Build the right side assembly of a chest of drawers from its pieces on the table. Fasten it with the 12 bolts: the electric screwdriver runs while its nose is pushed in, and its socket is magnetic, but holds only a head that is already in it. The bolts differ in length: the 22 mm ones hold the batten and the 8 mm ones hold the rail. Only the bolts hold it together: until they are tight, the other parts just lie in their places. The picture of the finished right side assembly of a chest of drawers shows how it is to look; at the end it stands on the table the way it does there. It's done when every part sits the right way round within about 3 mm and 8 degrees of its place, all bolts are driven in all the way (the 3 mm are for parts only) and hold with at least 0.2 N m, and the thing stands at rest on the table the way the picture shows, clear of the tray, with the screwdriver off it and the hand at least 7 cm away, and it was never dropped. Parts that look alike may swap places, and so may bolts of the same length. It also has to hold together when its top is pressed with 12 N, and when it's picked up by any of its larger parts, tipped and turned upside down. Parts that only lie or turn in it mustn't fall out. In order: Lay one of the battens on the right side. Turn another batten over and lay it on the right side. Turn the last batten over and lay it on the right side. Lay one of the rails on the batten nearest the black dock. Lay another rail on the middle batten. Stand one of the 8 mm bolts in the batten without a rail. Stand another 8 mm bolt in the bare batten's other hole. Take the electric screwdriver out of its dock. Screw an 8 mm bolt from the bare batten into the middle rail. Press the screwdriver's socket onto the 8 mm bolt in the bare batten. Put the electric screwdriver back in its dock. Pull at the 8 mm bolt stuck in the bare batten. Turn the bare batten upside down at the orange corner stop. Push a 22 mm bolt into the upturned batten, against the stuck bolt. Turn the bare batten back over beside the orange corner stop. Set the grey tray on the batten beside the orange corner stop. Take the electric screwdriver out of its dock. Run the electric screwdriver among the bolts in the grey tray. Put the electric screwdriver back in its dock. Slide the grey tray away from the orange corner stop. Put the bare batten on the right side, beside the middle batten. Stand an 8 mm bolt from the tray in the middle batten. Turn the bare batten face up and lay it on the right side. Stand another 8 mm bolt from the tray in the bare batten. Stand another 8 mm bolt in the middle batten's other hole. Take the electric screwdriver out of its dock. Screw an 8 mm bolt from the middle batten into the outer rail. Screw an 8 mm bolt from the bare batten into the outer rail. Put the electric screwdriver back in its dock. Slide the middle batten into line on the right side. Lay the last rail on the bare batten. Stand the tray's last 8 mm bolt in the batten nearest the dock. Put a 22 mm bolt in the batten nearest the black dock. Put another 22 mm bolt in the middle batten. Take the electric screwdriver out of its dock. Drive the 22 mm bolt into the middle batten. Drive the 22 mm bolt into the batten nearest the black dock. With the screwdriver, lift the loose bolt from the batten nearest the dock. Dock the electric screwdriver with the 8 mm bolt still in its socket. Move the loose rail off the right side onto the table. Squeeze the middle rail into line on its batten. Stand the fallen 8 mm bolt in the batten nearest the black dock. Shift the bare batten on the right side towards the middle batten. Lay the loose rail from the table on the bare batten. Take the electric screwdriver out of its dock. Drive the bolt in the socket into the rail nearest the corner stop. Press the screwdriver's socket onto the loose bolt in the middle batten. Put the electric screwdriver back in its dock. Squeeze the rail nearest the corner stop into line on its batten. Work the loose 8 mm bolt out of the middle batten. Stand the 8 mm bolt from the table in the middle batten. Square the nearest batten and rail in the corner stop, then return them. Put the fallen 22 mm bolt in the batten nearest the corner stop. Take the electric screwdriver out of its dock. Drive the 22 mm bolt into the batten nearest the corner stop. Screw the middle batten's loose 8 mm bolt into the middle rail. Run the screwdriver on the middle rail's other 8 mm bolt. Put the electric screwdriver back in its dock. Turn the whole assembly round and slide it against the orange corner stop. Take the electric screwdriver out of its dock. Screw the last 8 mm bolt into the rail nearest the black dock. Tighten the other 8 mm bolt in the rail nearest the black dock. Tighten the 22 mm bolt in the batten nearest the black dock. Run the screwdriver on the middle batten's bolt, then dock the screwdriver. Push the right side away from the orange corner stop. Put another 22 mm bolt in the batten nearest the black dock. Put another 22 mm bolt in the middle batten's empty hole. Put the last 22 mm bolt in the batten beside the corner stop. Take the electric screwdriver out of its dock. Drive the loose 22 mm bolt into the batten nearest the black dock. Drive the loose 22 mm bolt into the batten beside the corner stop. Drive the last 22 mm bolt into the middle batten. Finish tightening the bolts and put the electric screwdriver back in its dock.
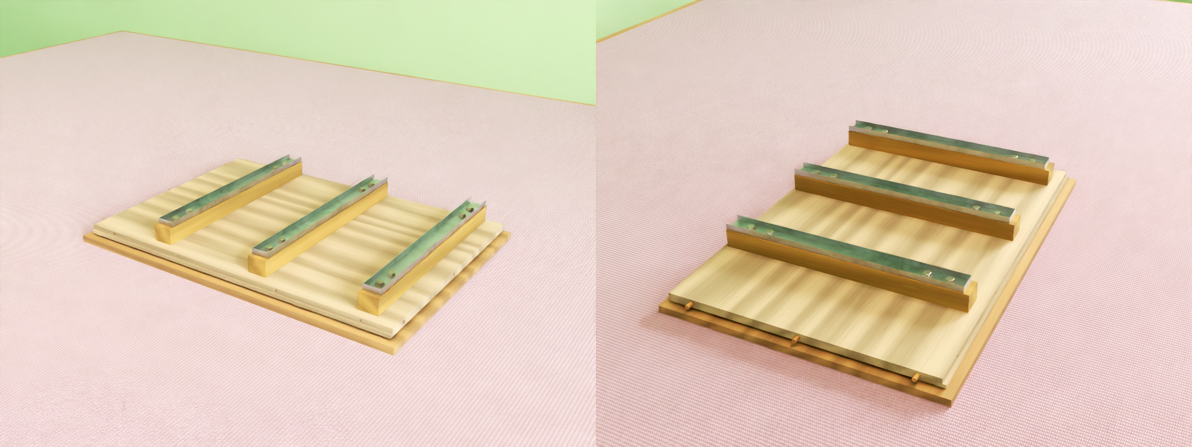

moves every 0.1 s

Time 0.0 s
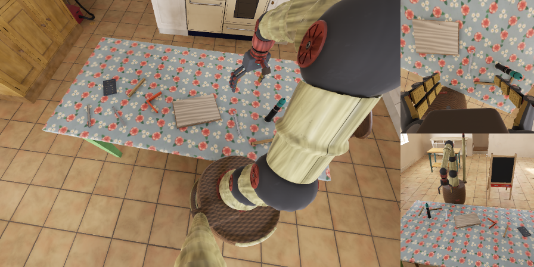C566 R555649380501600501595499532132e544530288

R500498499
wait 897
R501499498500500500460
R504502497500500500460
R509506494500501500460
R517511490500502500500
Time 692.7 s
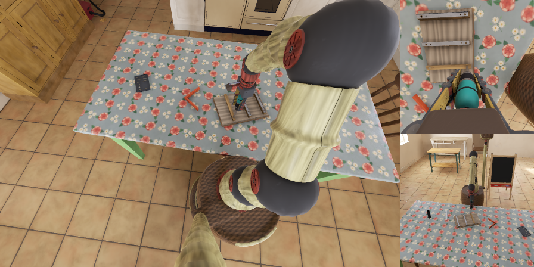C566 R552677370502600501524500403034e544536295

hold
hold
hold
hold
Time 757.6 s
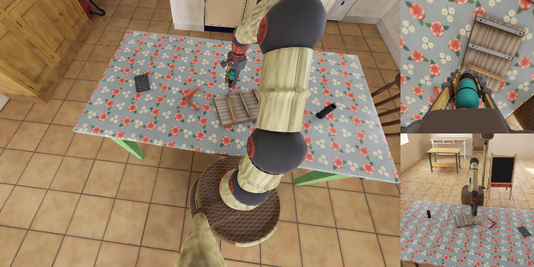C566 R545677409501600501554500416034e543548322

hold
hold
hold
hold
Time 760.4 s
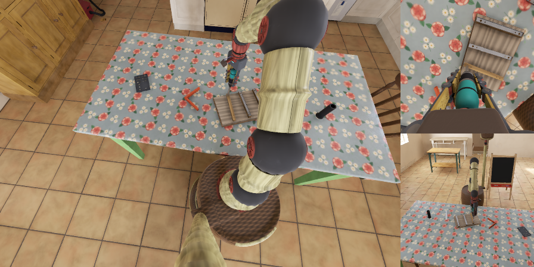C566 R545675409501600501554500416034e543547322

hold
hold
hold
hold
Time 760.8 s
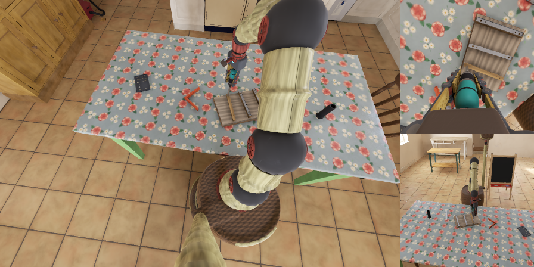C566 R545675409501600501554500416034e543547322

hold
hold
hold
hold
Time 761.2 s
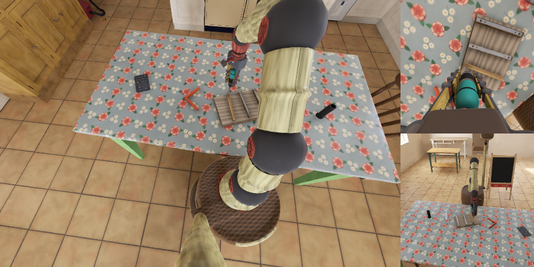C566 R545675409501600501554500416034e543547322

hold
hold
hold
hold
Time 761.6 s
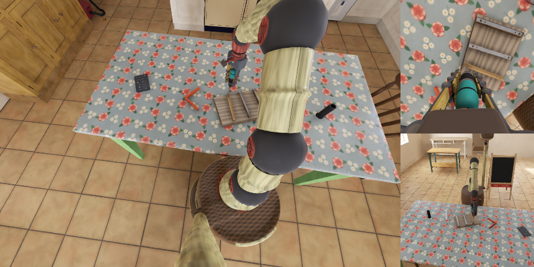C566 R545675409501600501554500416034e543547322

hold
hold
hold
hold
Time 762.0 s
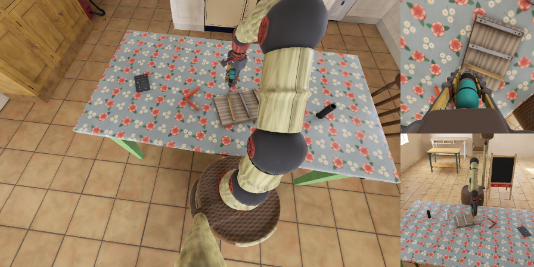C566 R545675409501600501554500416034e543547322

hold
hold
hold
hold
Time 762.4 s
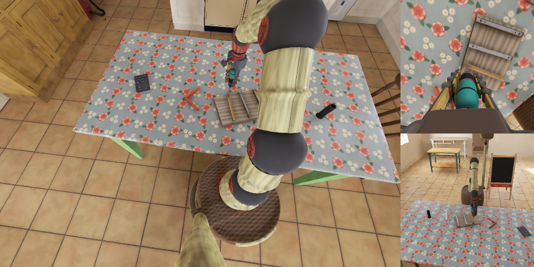C566 R545675409501600501554500416034e543547322

hold
hold
hold
hold
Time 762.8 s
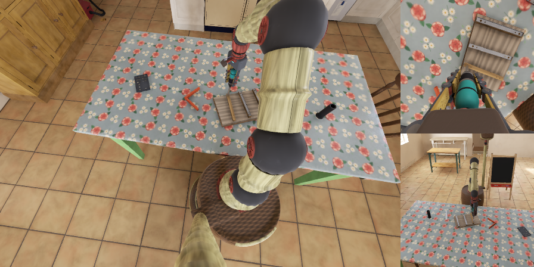C566 R545675409501600501554500416034e543547322

hold
hold
hold
hold
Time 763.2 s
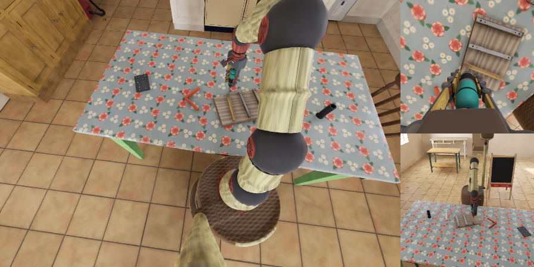C566 R545675409501600501554500416034e543547322

hold
hold
hold
hold
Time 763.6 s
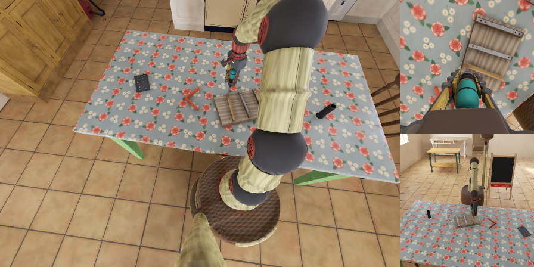C566 R545675409501600501554500416034e543547322

hold
hold
hold
hold
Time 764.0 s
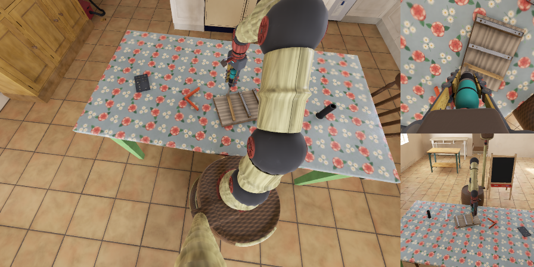C566 R545675409501600501554500416034e543547322

hold
hold
hold
hold
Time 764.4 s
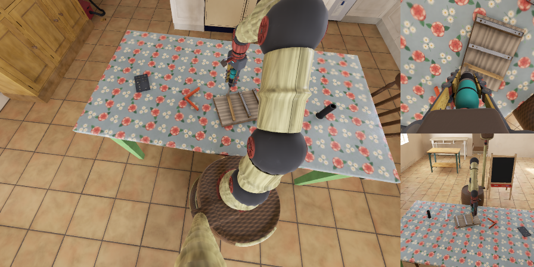C566 R545675409501600501554500416034e543547322

hold
hold
hold
hold
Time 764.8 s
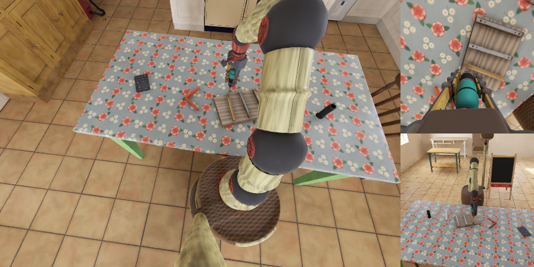C566 R545675409501600501554500416034e543547322

hold
hold
hold
hold
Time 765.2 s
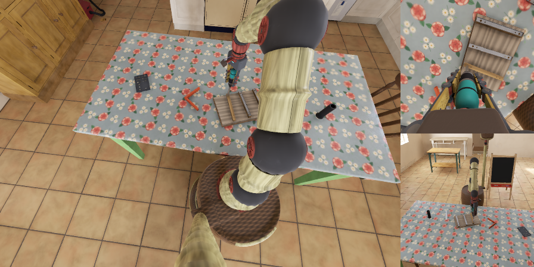C566 R545675409501600501554500416034e543547322

hold
hold
hold
hold
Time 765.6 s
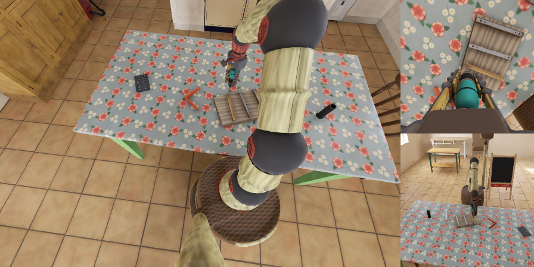C566 R545675409501600501554500416034e543547322

hold
hold
hold
hold
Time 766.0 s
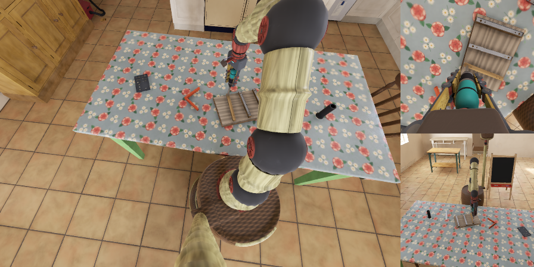C566 R545675409501600501554500416034e543547322

hold
hold
hold
hold
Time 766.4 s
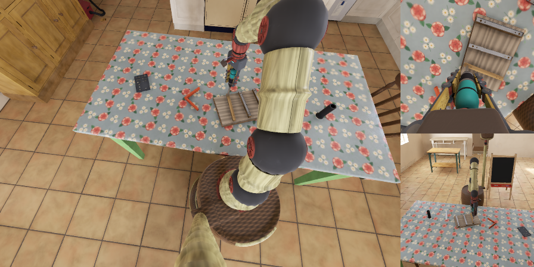C566 R545675409501600501554500416034e543547322

hold
hold
hold
hold
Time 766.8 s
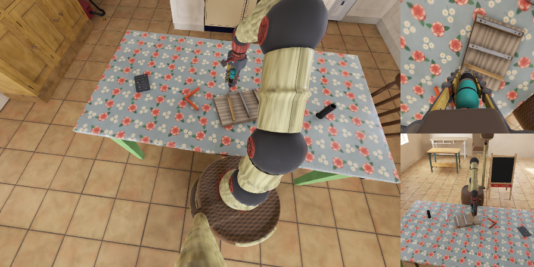C566 R545675409501600501554500416034e543547322

hold
hold
hold
hold
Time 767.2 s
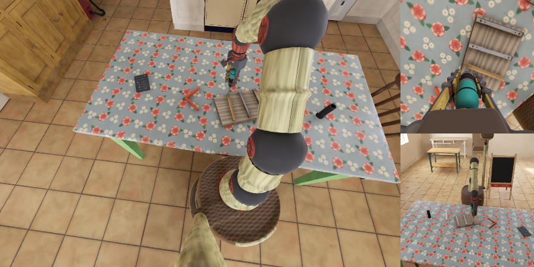C566 R545675409501600501554500416034e543547322

hold
R499497498
hold
R498497498500499500500
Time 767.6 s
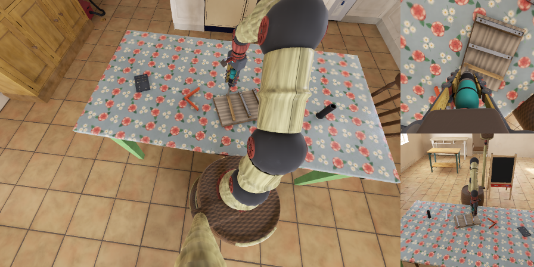C566 R545675409501600501554500416034e543547321

R497497499500498500500
R497497499
R497497498500499500500
R497497498500498500500
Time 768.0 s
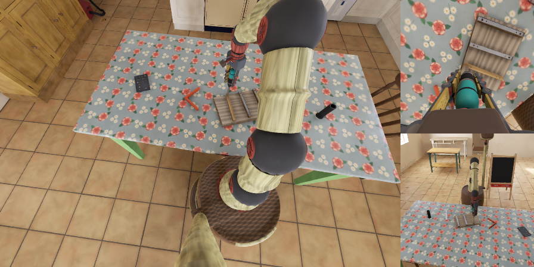C566 R544675409501600501556500417034e542547321

R497497498500498500500
R497497498500498500500
hold
R498497499500498500500
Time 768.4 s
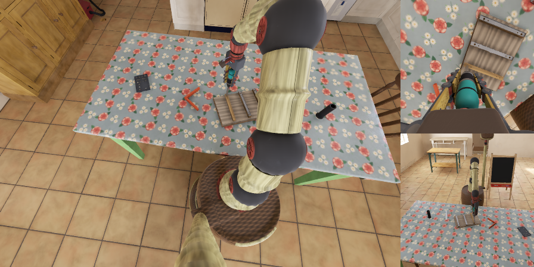C566 R543675409501600501558500419034e542547321

R497497499
R497497499500498500500
hold
R498497498500499500500
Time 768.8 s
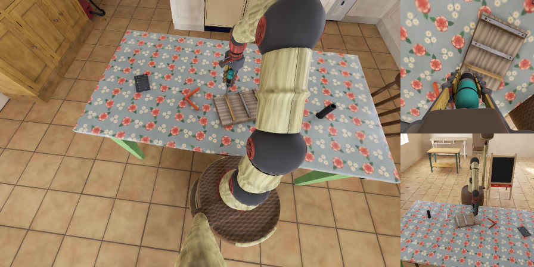C566 R542675409501600501560500420034e541547321

hold
hold
R499498499
hold
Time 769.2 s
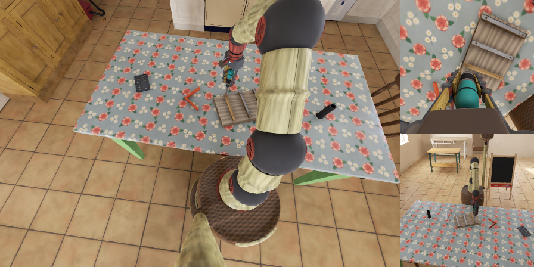C566 R542675409501600501561500421034e541547321

hold
hold
hold
hold
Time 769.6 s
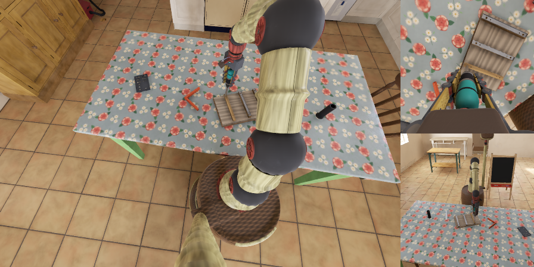C566 R542675409501600501561500421034e541547321

hold
R500497499
hold
hold
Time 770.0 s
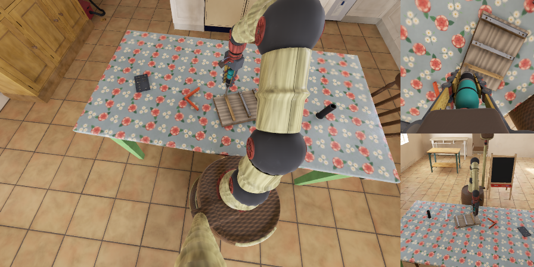C566 R542675409501600501561500421034e541547321

hold
hold
hold
hold
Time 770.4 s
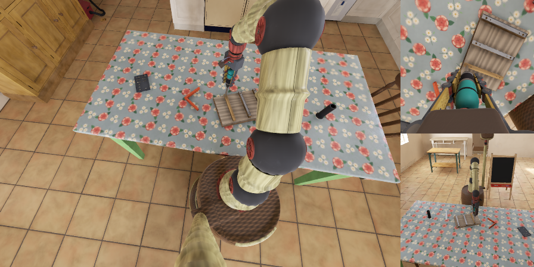C566 R542675409501600501561500421034e541547321

hold
hold
hold
hold
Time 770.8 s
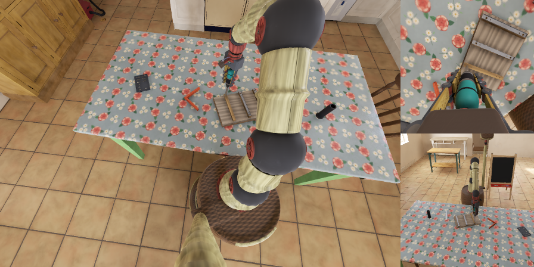C566 R542675409501600501561500421034e541547321

hold
hold
hold
hold
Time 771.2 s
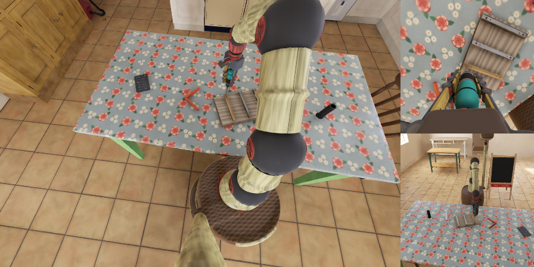C566 R542675409501600501561500421034e541547321

hold
hold
hold
hold
